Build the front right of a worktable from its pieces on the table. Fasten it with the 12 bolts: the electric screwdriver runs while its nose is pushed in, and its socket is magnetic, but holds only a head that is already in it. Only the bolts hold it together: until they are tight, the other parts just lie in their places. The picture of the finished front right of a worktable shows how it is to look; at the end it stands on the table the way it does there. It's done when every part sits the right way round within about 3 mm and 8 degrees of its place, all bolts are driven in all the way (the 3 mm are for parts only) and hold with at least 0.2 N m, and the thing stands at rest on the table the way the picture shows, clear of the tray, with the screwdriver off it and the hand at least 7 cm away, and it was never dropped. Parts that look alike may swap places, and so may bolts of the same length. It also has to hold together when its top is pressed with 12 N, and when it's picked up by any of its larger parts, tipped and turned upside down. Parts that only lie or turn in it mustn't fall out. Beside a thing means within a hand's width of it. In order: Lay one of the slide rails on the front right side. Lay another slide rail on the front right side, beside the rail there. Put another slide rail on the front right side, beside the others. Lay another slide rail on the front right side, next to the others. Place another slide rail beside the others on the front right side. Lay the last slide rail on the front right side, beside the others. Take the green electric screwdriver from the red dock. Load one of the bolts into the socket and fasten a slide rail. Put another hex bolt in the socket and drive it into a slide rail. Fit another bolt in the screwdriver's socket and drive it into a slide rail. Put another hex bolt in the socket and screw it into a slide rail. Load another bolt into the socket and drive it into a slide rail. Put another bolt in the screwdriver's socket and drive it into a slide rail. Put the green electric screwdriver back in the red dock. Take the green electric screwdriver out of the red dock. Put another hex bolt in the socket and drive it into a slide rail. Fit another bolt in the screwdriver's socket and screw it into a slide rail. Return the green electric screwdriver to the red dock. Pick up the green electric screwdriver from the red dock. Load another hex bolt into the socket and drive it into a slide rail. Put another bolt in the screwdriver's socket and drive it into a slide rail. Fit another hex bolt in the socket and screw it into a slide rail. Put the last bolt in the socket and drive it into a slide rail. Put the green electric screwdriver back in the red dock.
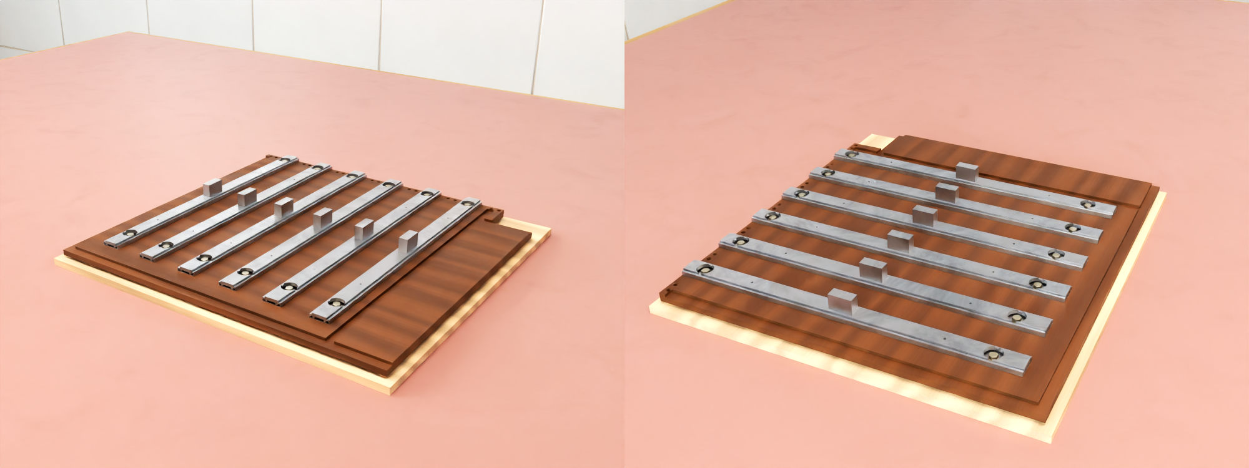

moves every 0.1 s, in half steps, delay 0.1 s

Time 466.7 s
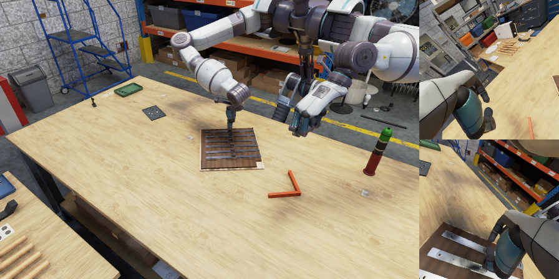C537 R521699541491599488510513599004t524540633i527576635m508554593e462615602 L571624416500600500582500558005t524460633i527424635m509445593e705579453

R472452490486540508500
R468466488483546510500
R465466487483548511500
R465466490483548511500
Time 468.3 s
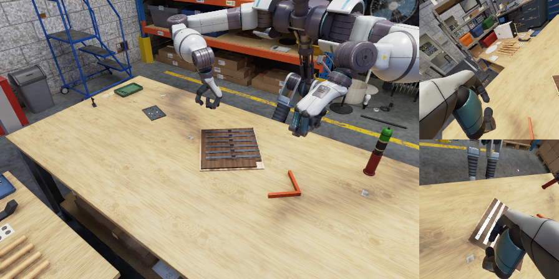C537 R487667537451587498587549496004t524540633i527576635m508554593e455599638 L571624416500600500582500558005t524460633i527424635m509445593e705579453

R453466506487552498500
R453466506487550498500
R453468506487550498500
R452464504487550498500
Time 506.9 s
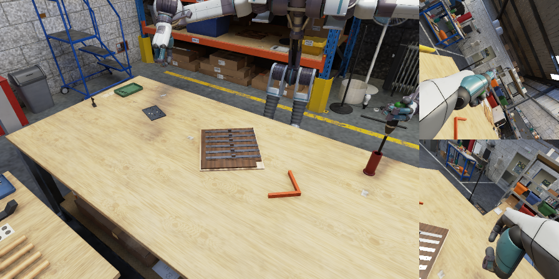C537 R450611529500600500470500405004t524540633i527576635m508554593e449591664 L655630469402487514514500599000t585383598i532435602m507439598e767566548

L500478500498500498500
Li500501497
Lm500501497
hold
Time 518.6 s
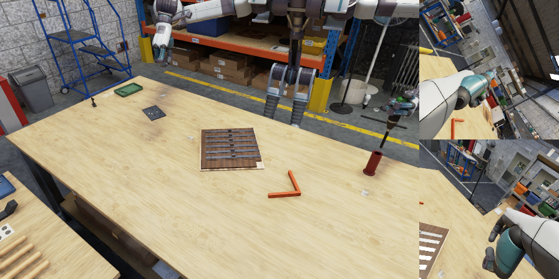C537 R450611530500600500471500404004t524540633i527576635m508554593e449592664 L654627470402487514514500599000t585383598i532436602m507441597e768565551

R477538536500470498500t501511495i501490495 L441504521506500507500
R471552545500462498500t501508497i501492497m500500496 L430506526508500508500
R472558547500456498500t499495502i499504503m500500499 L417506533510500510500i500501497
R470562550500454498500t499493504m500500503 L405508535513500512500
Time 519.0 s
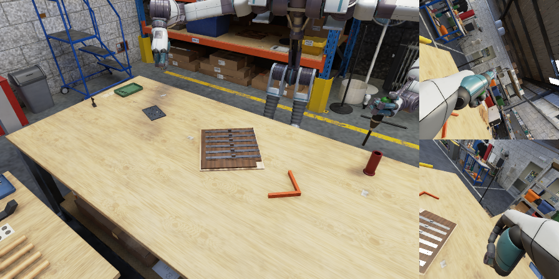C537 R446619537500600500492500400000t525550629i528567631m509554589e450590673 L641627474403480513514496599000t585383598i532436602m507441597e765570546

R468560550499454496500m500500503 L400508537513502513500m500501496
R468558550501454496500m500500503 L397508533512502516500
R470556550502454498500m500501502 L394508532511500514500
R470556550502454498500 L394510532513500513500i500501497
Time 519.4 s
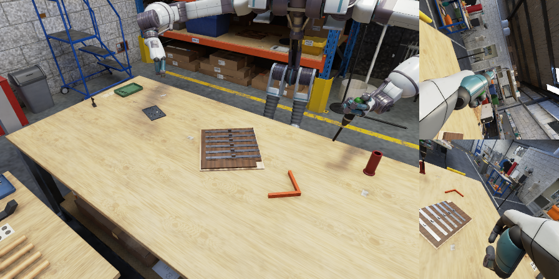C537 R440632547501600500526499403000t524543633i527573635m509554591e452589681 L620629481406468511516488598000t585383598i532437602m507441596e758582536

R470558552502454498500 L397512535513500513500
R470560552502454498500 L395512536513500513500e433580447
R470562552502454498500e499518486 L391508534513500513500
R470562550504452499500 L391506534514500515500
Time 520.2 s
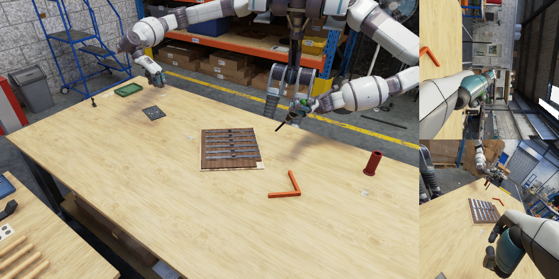C537 R427657569503600501582499442001t524543633i527573635m509554593e452597678 L575633496416445504522473594000t585383598i532437601m507442596e728617517

R474562547504454499500 L396512537513500513500e392578485
R472562547504452499500 L396510537513500513500
R470558550504452501500 L394504538514500515500e385572497
R471558554505454503500 L392504540516500515500
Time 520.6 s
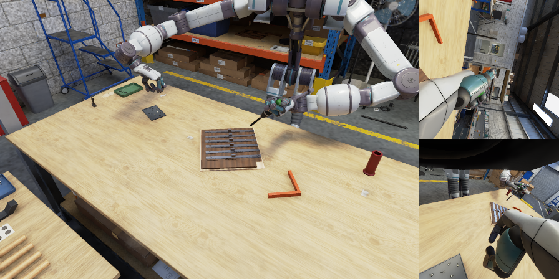C537 R421670579502600502596498473001t524543633i527574635m509554593e453603672 L553635503423436499526467591000t585383598i532437601m507442596e705634513

R469558554505454503500 L392502540513500513500e380564512
R469558554504452501500 L394504540513500513500
R472558551504452501500 L396506537515500513500e382552524
R472560551505454503500 L395508536515500513500
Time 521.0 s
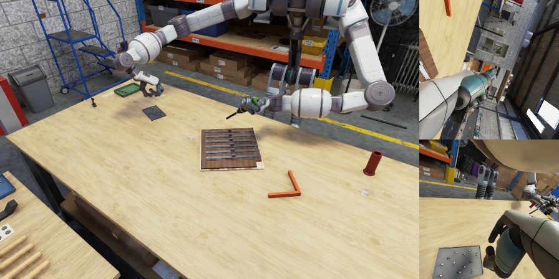C537 R415682591501600503600499508001t524543633i527574635m509554593e453607667 L530635511432428493530462587000t585383598i532437601m507442596e679649516

R470558550505454503500 L394504532513500513500e380540533
R474560547505458503500 L397504533513502513500
R480560539505464503500 L399504535513502513500i500501497e386528542
R486556528503474503500 L415508531513500512500
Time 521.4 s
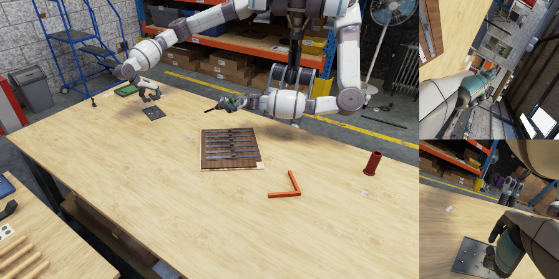C537 R409695601499600504592499540001t524543633i527574635m509554593e454610663 L508637518440421486536458583000t585383598i532437601m507442596e654658523

R492552512503486503500 L434508527512500508500
R498544502 L446508524510500506500e437510530
R504534499 L447506522508500507500
R502520500 L461502517507500505500
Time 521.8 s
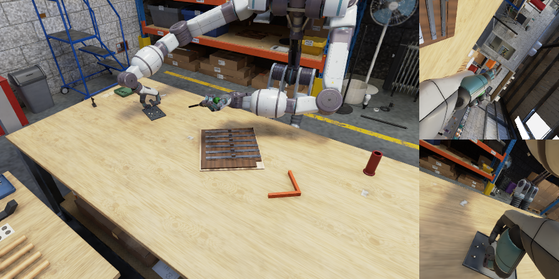C537 R407707605498600505586499551001t524543633i527574635m509554593e455614660 L493639524447418480539455580000t585383598i532437601m507442596e636662531

hold
R500502502
R502498500
hold
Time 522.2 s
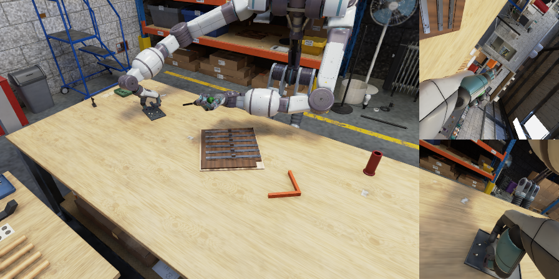C537 R407709605497600506586500551001t524543633i527574635m509554593e456616659 L487639526449417478540454579000t585383598i532437601m507442596e630663534

hold
hold
L498498500
hold
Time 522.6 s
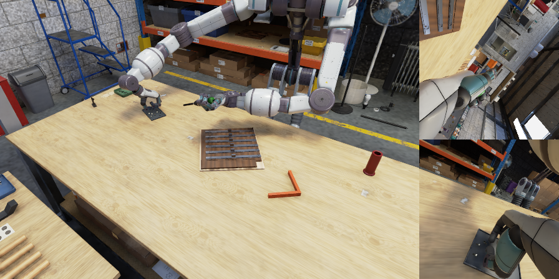C537 R407709605497600506586500551001t524543633i527574635m509554593e456616659 L488639526448417478540453579000t585383598i532437601m507442596e630663534

hold
L500498500502500502500
hold
hold
hold
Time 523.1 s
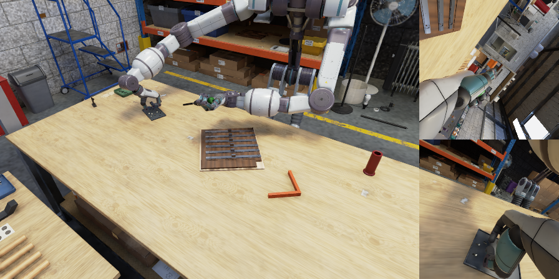C537 R407709605497600506586500551001t524543633i527574635m509554593e456616659 L488639526449417477541453578000t585383598i532437601m507442596e630663534

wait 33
R500500502
R501504506
R502506510
R502506510
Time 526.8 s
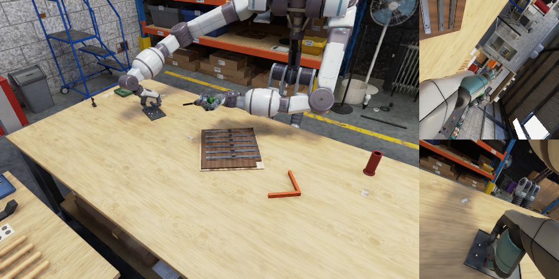C537 R407710605497600506586500551001t524543633i527574635m509554593e456616660 L488639526449417477541453578000t585383598i532437601m507442596e630663534

R502504508
R504506507
R503510505
R500510502
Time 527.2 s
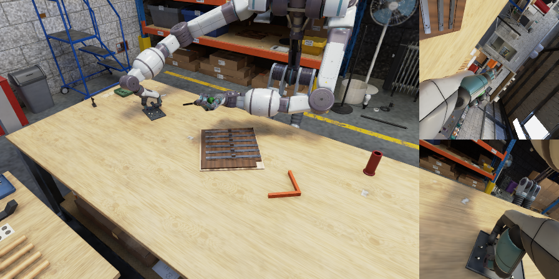C537 R408711607497600506586500551001t524543633i527574635m509554593e456616661 L488639526449417477541453578000t585383598i532437601m507442596e630663534

R500510500
R500508500
R500500500
hold
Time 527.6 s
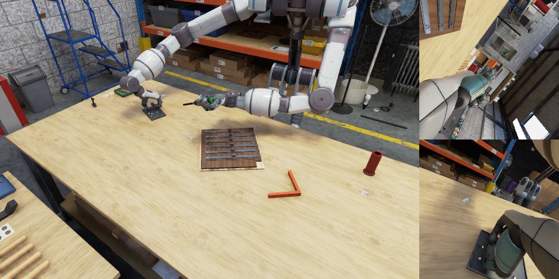C537 R408712608497600506586500551001t524543633i527574635m509554593e456617661 L488639526449417477541453578000t585383598i532437601m507442596e630663534

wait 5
Ri500500501
hold
hold
hold
hold
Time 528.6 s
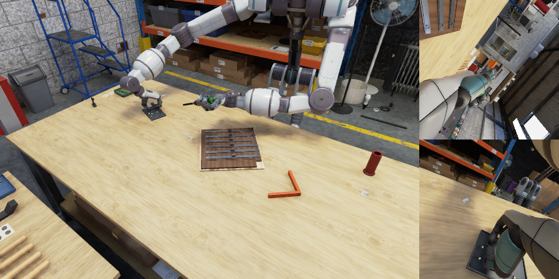C537 R408712608497600506586500551001t524543633i527573635m509554593e456616661 L488639526449417477541453578000t585383598i532437601m507442596e630663534

hold
hold
hold
hold
hold
Ri500500499
hold
hold
hold
hold
hold
Ri499500501
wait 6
Ri500501500
hold
hold
hold
hold
hold
Rt500503500i500498500
R500500502t500505500i500495500
hold
Rt500504500i500495500
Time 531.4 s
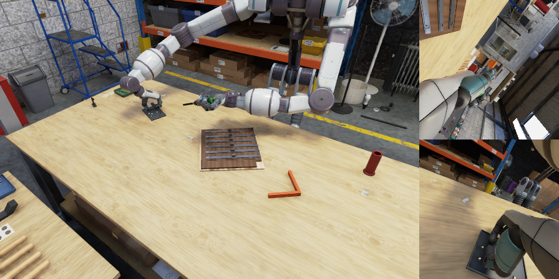C537 R408712608497600506586500551000t524545633i527572636m509555593e456616661 L488639526449417477541453578000t585383598i532437601m507442596e630663534

Rt500504500i500495500
R500502500t500504500
Rt500500499i500499499
R500502500t501502498i501497498m500500497
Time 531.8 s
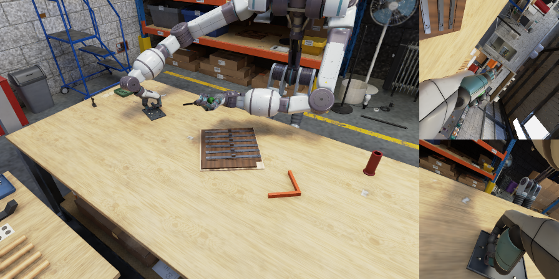C537 R408712608497600506586500551000t524550634i528567636m509555593e456616661 L488639526449417477541453578000t585383598i532437601m507442596e630663534

Rm500499496
R500502500
R500502500i500498500m500500496
Rm500500496
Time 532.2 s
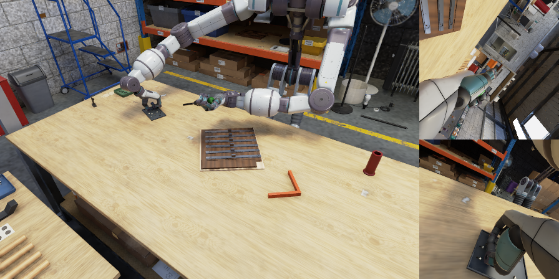C537 R408713608497600506586500551000t524550633i528566635m509554589e456617661 L488639526449417477541453578000t585383598i532437601m507442596e630663534

R500504500
Rm500501497
Rm500501498
hold
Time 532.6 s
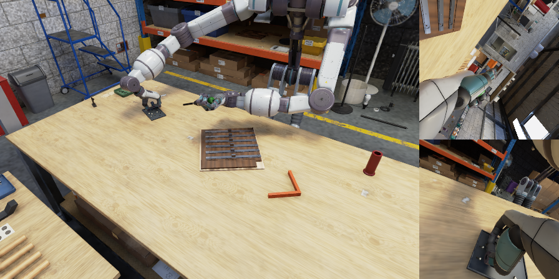C537 R408713608497600506586500551000t524549633i528565635m509555584e456617661 L488639526449417477541453578000t585383598i532437601m507442596e630663534

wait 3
Re519540502
R500502500
R501498504
R500490502
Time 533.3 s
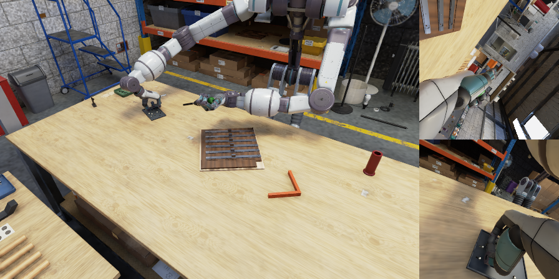C537 R408713608497600506586499550000t524549633i528565635m509555584e459621661 L488639526449417477541453578000t585383598i532437601m507442596e630663534

R500482502
R500480502
R500488500
R500496500
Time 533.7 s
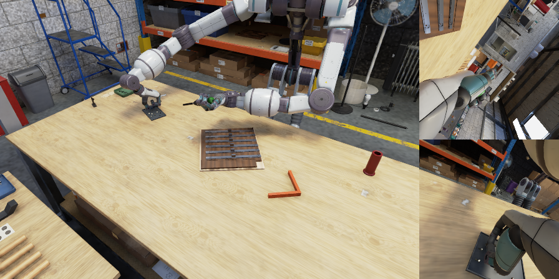C537 R408710608497600506586500551000t524549633i528565635m509555584e458620663 L488639526449417477541453578000t585383598i532437601m507442596e630663534

hold
hold
hold
hold
hold
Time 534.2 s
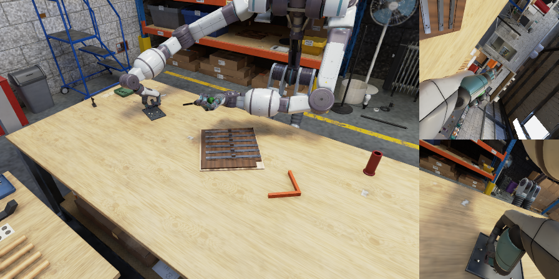C537 R408709608497600506586500551000t524549633i528565635m509555584e458620663 L488639526449417477541453578000t585383598i532437601m507442596e630663534

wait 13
Rt500503499
hold
hold
Ri500498499
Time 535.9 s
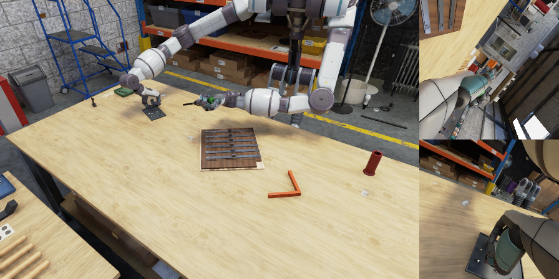C537 R408709608497600506586500551000t524549633i528565635m509555584e458620663 L488639526449417477541453578000t585383598i532437601m507442596e630663534

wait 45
R500498500
R500484500e493484506
R502468500500504500500e487468513
R503466497501512504500
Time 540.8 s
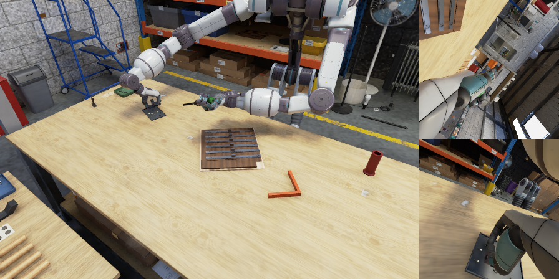C537 R408708608497600506586500551000t524549633i528565635m509555584e458619663 L488639526449417477541453578000t585383598i532437601m507442596e630663534

R511478493501522506500
R510486492499528506500
R508490492499528506500
R508494490502528508500
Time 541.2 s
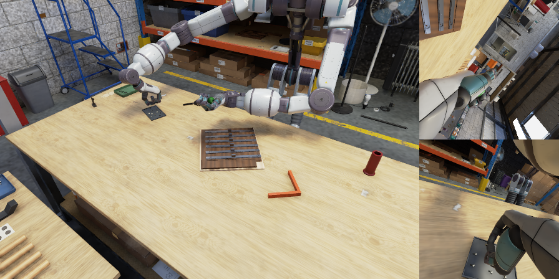C537 R409703607494600507593503538000t524549633i528565635m509555584e456615668 L488639526449417477541453578000t585383598i532437601m507442596e630663534

R510496490502528508500
R510496492500528508500
R510496492499526506500
R510496492499526506500
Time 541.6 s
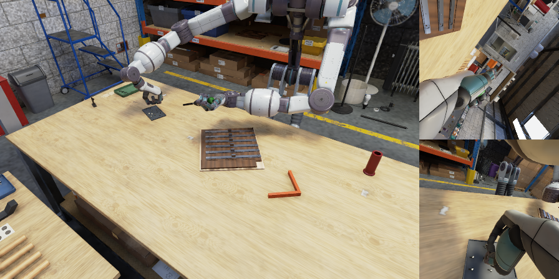C537 R411701605489599510598509518000t524549633i528565635m509555584e457614671 L488639526449417477541453578000t585383598i532437601m507442596e630663534

R510498492499528506500
R508496492502528508500
R508496492502528508500
R510498490502528508500
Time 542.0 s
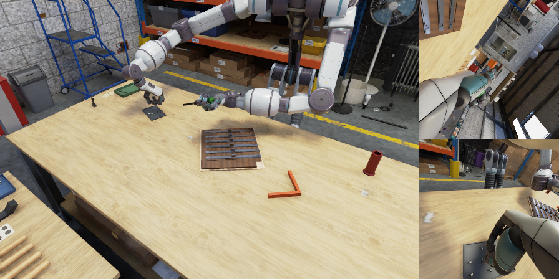C537 R413701603486598514599514498000t524549633i528565635m509555584e457613675 L488639526449417477541453578000t585383598i532437601m507442596e630663534

R510498490501528506500
R510498490501526506500
R510496490502526508500
R510496490504528507500
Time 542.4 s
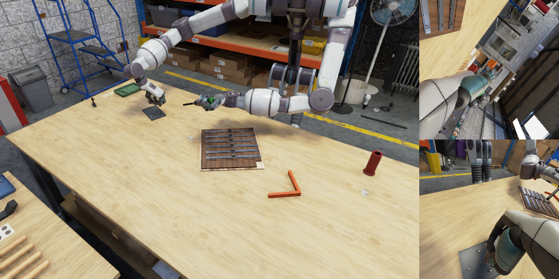C537 R415700601484597519596520478000t524549633i528565635m509555584e457612678 L488639526449417477541453578000t585383598i532437601m507442596e630663534

R508498492503528505500
R508498492503526505500
R508496490503526505500
R508496490503528505500
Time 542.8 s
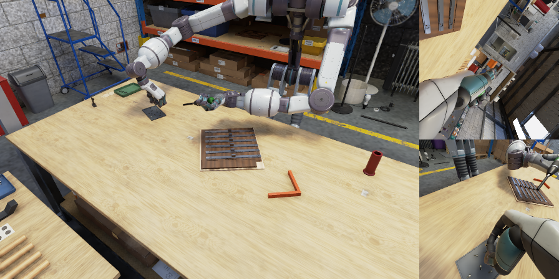C537 R417700599484595525588525460000t524549633i528565635m509555584e457611680 L488639526449417477541453578000t585383598i532437601m507442596e630663534

R508498490503528505500
R508498490505528505500
R508496488505526505500
R508496490505526505500
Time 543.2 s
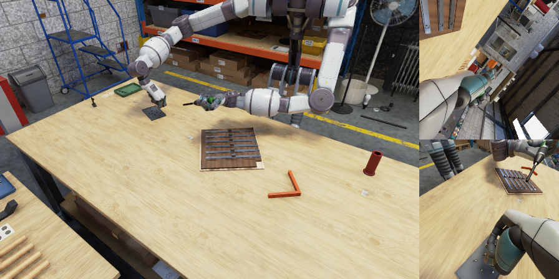C537 R418699597486594532577531443000t524549633i528565635m509555584e457610682 L488639526449417477541453578000t585383598i532437601m507442596e630663534

R508496490505528505500
R508498492507528505500
R506498490507528505500
R506498489505526503500
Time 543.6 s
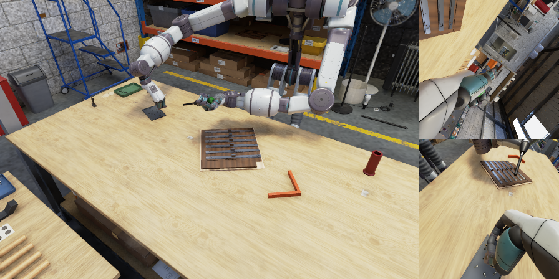C537 R420698595490591539562536431000t524549633i528565635m509555584e457609683 L488639526449417477541453578000t585383598i532437601m507442596e630663534

R506496489505526503500
R506496489507528503500
R506496489507528503500
R506496489507526503500
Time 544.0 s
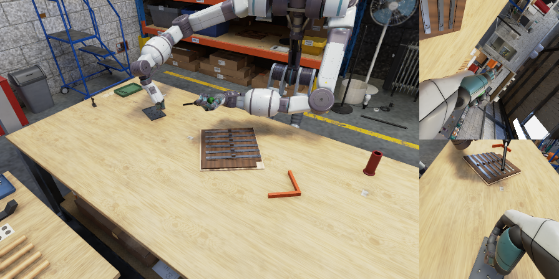C537 R422698593497589545546541421000t524549633i528565635m509555584e457610682 L488639526449417477541453578000t585383598i532437601m507442596e630663534

R506496490507526503500
R507496492508528500500
R507496492508528500500
R506498490506528501500
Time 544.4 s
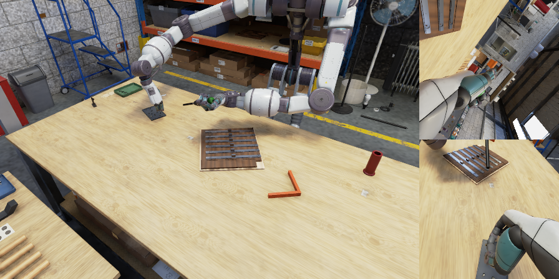C537 R423697591506586550529546416000t524549633i528565635m509555584e457610681 L488639526449417477541453578000t585383598i532437601m507442596e630663534

R506500489506526501500
R506498490508526500500
R508498490508528500500
R508496492508528498500
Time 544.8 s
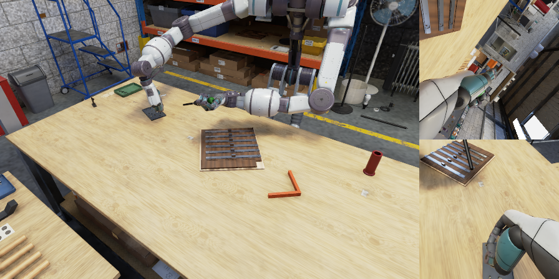C537 R425696589517583553512551415000t524549633i528565635m509555584e457611680 L488639526449417477541453578000t585383598i532437601m507442596e630663534

R508496492508526498500
R507496492508526498500
R507498492508528498500
R505498493508528498500
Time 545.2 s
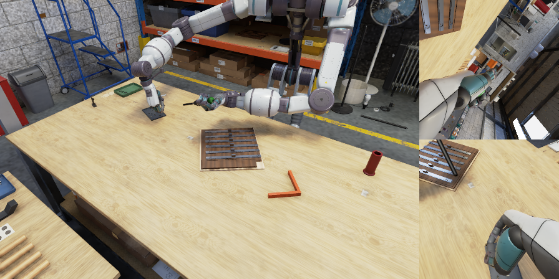C537 R427695587529580553495556418000t524549633i528565635m509555584e457612679 L488639526449417477541453578000t585383598i532437601m507442596e630663534

R507496492505528497500
R507496492505528497500
R505496495507526496500
R505498495508526498500
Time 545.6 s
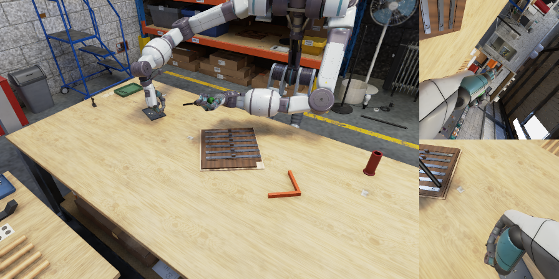C537 R429695586541577549479561423000t524549633i528565635m509555584e457613678 L488639526449417477541453578000t585383598i532437601m507442596e630663534

R507500492508528498500e498496498
R509500494507528496500
R507496494507526496500
R505496495506522499500
